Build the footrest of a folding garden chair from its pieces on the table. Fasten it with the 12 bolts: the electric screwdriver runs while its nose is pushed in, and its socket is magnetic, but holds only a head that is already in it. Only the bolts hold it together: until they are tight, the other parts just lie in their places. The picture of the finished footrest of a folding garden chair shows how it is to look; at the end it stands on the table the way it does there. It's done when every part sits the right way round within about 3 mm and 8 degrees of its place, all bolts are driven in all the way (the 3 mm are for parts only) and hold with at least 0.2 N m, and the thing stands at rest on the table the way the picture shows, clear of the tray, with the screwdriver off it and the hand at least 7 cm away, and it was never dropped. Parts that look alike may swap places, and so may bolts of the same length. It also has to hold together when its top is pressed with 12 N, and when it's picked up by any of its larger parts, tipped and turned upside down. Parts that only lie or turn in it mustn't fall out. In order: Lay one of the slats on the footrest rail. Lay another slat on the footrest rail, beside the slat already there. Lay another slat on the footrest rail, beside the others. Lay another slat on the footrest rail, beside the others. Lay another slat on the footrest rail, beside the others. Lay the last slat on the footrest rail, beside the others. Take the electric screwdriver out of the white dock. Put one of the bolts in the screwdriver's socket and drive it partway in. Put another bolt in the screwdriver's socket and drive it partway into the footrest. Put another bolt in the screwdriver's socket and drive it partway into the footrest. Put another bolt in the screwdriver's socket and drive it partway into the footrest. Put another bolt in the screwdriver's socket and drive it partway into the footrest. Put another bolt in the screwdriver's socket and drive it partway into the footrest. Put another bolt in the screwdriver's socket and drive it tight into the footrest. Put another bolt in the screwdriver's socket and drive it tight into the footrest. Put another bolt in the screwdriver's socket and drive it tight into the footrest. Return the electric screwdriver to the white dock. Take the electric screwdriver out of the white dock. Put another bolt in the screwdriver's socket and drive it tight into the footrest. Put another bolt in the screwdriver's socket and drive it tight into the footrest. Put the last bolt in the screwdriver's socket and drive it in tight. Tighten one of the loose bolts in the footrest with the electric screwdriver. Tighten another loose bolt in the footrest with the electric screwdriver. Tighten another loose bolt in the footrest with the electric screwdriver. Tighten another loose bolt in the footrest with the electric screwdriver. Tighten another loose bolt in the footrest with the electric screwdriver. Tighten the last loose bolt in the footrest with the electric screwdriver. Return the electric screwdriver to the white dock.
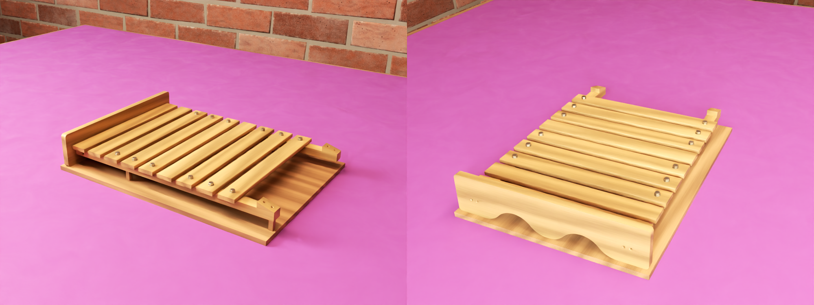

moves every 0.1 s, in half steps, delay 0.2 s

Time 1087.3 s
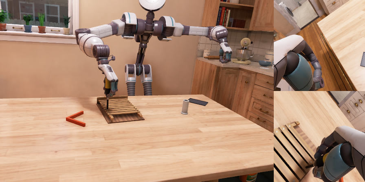C517 R465600557484599504570514430020t522539652i534579654m509581654e401528670 L680559682500600500471500596000t524450633i528436635m509446588e692501821

R500502500501478499500
hold
R500502500
R500502500500500500500t500522492
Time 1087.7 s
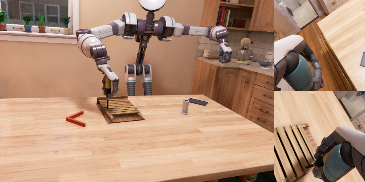C517 R465600557484599500583514446020t522539652i534579654m509581654e403528669 L680559682500600500471500596000t524450633i528436635m509446588e692501821

hold
hold
hold
hold
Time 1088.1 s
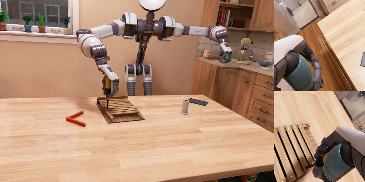C517 R465600557484599500583514446020t522539652i534579654m509581654e403528669 L680559683500600500471500596000t524450633i528436635m509446588e692501821

hold
hold
hold
hold
